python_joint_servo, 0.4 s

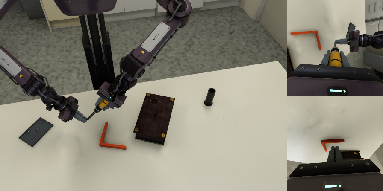R joints 48 49 -94 89 -25 0 43, 436 -115 107, 17 56 -81, -95 31 1, 2. L joints 70 27 -95 80 -53 15 -68, 467 -18 229, -18 -55 -82, -44 -70 56, 30. Torso joints 912. Base. Camera 1161 30 1100, -63 13 -77, 21 98 -1
right.servo_j([0.831, 0.862, -1.642, 1.555, -0.428, 0.002, 0.757])
right.gripper.move(0.002)
left.servo_j([1.229, 0.467, -1.667, 1.394, -0.929, 0.254, -1.193])
left.gripper.move(0.030)
torso.move(0.912)
base.move(0.000, 0.000, 0.000)

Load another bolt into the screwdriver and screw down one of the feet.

right.servo_j([0.831, 0.863, -1.641, 1.556, -0.425, 0.004, 0.756])
right.gripper.move(0.000)
left.servo_j([1.231, 0.460, -1.665, 1.393, -0.934, 0.255, -1.187])
left.gripper.move(0.000)
